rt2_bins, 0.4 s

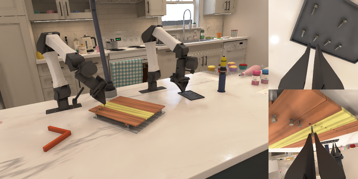R 276 -112 68, 9 68 -73, -99 14 1, 6. L 263 408 31, 2 -14 -99, 99 14 0, 10. Camera 1169 -317 412, -88 38 -30, 41 91 -7

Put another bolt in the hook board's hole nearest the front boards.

0 128 128 128 128 128 128 240 128 128 125 128 128 129 220
